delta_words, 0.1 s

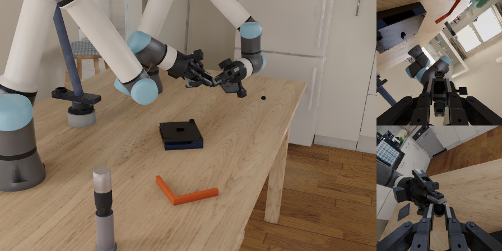R 69 459 1477, 79 50 35, -4 61 -79, 19. L 105 476 1501, -61 5 -79, 61 -61 -51, 20. Camera 658, 1 39 92, 100 -2 0

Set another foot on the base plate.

R right 0 close 19 L right 0 open 16
